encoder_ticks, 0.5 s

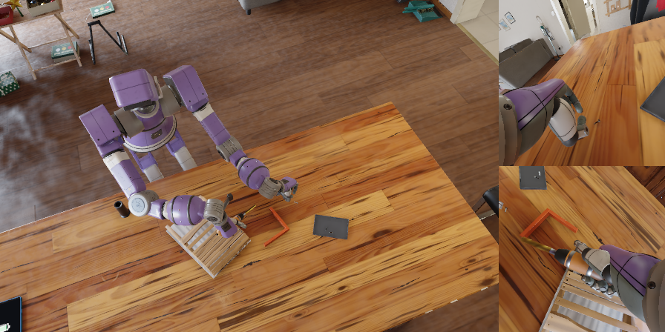R joints 89 6 -58 66 55 -94 47, 537 35 869, -56 8 -83, 83 9 -55, 0, tips 66 96 78, 21 32 75, 5 28 62, -11 27 53. L joints 64 7 -2 67 -33 -105 106, 571 358 806, 19 8 -98, 41 -91 0, 1, tips 17 -35 106, 19 -59 108, 6 -44 74, -10 -40 66. Torso joints 420. Base. Camera 1216 -187 2397, -47 25 -84, 57 82 -7
3058,2117,1387,2799,2669,975,2579,0,66,96,78,21,32,75,5,28,62,-11,27,53,2775,2130,2029,2811,1675,851,3254,1,17,-35,106,19,-59,108,6,-44,74,-10,-40,66,420,0,0,2048

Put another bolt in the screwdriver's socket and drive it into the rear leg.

3058,2119,1388,2803,2669,975,2580,0,64,95,80,21,31,69,6,30,59,-11,30,50,2775,2130,2029,2813,1675,850,3254,1,17,-36,107,18,-58,108,6,-44,74,-10,-40,66,420,0,-6,2051
